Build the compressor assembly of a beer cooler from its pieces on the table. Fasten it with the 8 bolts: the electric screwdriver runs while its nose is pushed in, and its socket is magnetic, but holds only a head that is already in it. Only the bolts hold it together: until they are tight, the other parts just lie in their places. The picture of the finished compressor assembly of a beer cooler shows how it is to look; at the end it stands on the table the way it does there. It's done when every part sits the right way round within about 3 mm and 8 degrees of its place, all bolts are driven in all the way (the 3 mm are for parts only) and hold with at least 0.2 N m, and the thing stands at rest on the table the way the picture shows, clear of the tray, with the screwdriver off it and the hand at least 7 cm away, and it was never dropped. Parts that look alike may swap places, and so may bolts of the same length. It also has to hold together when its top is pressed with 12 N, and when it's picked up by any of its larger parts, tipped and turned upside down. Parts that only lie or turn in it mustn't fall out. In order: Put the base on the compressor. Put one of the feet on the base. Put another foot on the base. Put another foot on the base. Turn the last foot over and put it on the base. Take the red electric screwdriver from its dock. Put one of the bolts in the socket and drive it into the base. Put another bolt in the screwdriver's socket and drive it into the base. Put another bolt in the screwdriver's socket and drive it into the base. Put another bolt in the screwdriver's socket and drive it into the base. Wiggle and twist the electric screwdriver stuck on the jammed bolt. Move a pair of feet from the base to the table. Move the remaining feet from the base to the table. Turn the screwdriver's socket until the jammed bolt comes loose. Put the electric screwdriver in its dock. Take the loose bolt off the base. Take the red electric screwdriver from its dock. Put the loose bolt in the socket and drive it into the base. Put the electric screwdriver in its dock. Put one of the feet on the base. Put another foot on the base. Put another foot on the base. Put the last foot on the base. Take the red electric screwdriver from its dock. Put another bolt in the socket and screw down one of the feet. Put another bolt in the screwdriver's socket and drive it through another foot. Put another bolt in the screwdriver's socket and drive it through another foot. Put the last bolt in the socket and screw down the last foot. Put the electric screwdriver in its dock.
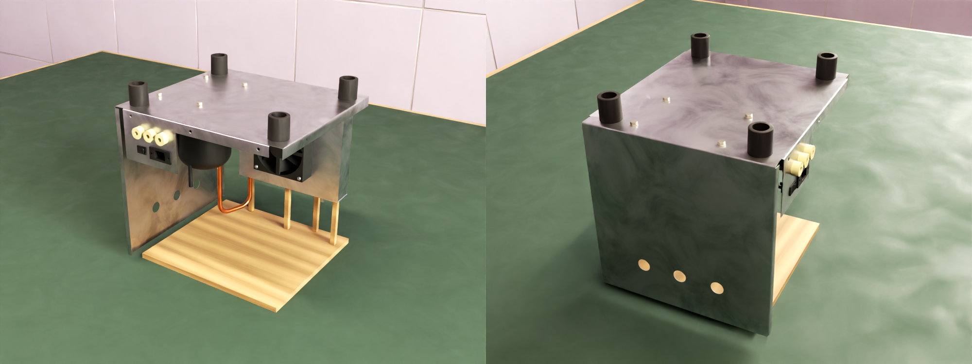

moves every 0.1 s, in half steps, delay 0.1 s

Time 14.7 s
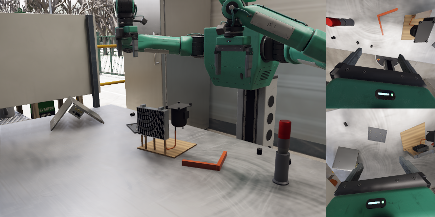C514 R460523585500600500566500425110e454508669 L559537501500600500434500575110e639522475

R501498501 L501498501
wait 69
R503492503 L501492501
R503480503e500482497 L501480501e497482500
R501466501e500466497 L503466503e497466500
R501452501e500454497 L503452503e499454501
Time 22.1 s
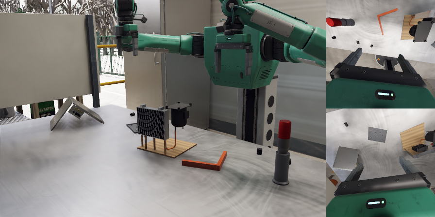C514 R460519585500600500566500425110e454504669 L559533501500600500434500575110e639518475

R503444503e500446497 L503444503e497446500
R501436501e500438497 L501436501e497438500
R501434501e497436497 L501436501e497436500
R501436501e497438497 L501436501e497438500
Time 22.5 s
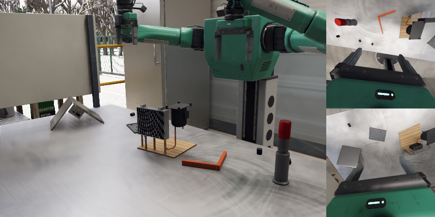C514 R460506585500600500566500425110e454491669 L560520501500600500434500575110e639505475

R501440501e497442497 L501440501e497442500
R503452503e495452497 L501450501e497452500
R503462503e495464497 L501462501
R501476501 L501476501
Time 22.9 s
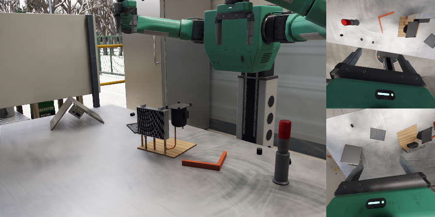C514 R460496585500600500566500425110e454480669 L559509501500600500434500575110e639493475

hold
hold
hold
hold
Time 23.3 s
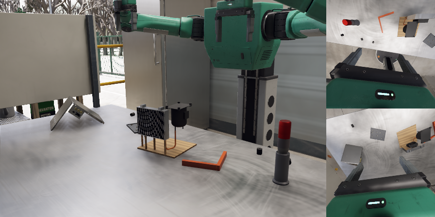C514 R460495585500600500566500425110e454480669 L559508501500600500434500575110e639493475

hold
hold
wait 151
R500500503499502501500
R497506503499504501500e501494507
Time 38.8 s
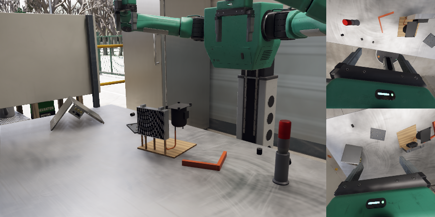C514 R460495585500600500566500425110e454480669 L559508501500600500434500575110e639493475

R493514504497508503500e502488517
R484524506495514507500e503488527
R477534507492522509500e504486534
R468542507491528511500e505484539
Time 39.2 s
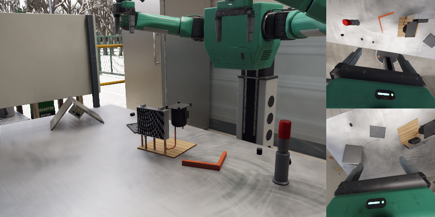C514 R456501585494600496555500417110e455477675 L559508501500600500434500575110e639493475

R463546506489530512500e504492537
R461552508489530512500
R461554508488532513500
R463552506488532513500
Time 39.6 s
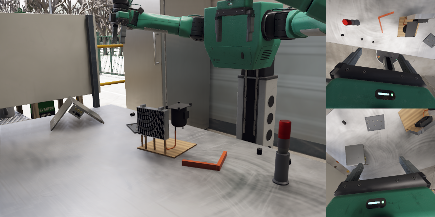C514 R448511586485598491537497407110e455478682 L559508501500600500434500575110e640492475

R463550506489532512500
R466550507489532512500 L503498503
R464550508488532513496
R464550508489532515500
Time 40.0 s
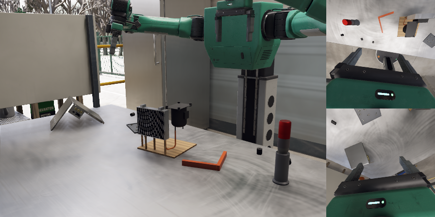C514 R440523588473596488515492401106e455483686 L559508501500600500434500575110e640492475

R464550508489532515500e500516508
R464550508488532513500
R465550509488532513500
R464552511489532512500
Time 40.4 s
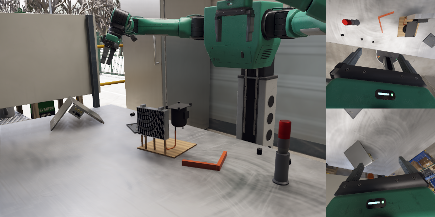C514 R432534589461591489491484402106e455488689 L559508501500600500434500575110e640492475

R464552511489532512500
R463554512489532515500
R464550511489532515500
R464550511488532513500
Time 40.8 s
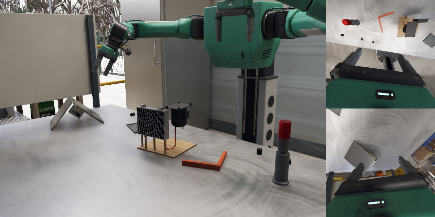C514 R423546591450586493470475408106e455493688 L559508501500600500434500575110e640492475

R464550511488532513500
R465550512489532515500
R463550512489532515500
R464552511489532512500
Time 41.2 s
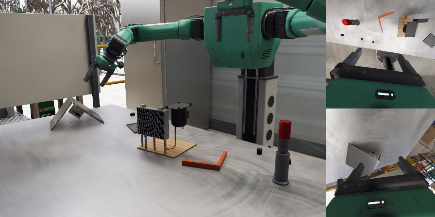C514 R415557594440580499452463420106e455499686 L559508501500600500434500575110e640492475

R464552511489532512500
R464552511489532515500e497526473
R464552514489532515500
R467550511488532513500
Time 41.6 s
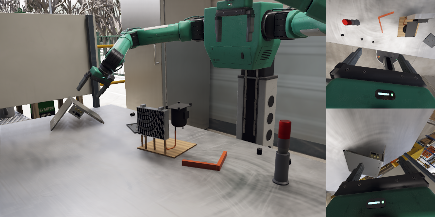C514 R407569596434574508439452437106e454505681 L560508501500600500434500575110e639493475

R467548511488532513500
R467552511489532512500
R467550511489530512500
R467550514489528512500
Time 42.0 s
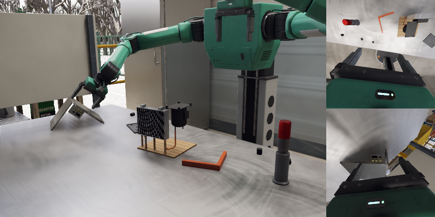C514 R398582598430569520430441460106e455513674 L559508501500600500434500575110e639493475

R464548519491524511500
R462544523494520508500
R460540525497512505500
R460536530498506504500
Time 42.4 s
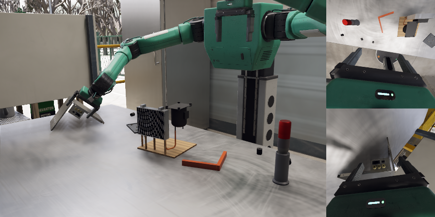C514 R390591602430566526429436471106e456519670 L559508501500600500434500575110e639493475

R463532531499502501500
R466526528
R473520521
R482512516
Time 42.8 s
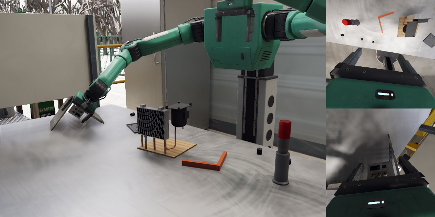C514 R382598608430566527429435472106e457521670 L559508501500600500434500575110e639493475

R488506511
R493504507
R497502505
hold
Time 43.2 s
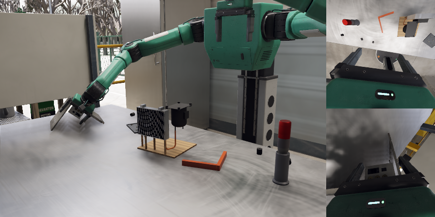C514 R381599609429566526429435472106e457522670 L559508501500600500434500575110e639493475

hold
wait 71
R500498500
R499498501499498501460
R499498501499498501460
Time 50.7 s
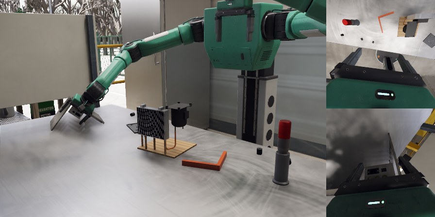C514 R380599610429566526429435472102e457522670 L559508501500600500434500575110e639493475

R501498501500500500460
R504500502500500500460
R504500502500500500490
R504496502500500500490
R503490500500500500490
